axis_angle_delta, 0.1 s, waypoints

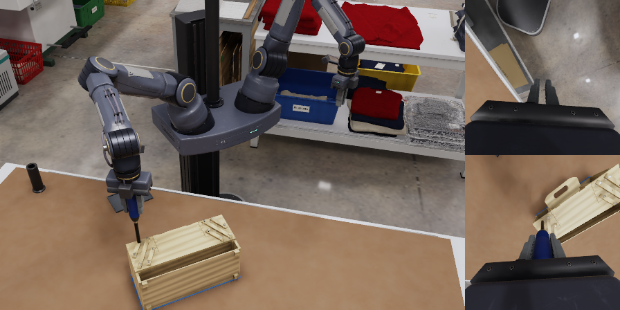R 445 -535 293, -1 0 -100, 62 79 0, 30. L 344 330 312, 0 -1 -100, -26 97 -1, 11. Base. Camera 1339 -799 1186, -66 43 -62, 54 84 2

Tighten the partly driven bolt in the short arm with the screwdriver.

right position: -0.1 0.0 0.0; rotation: 0.83 -0.55 -0.06 0.4; gripper: 0.0
left position: 0.0 0.0 0.0; rotation: 0.22 -0.85 -0.47 0.8
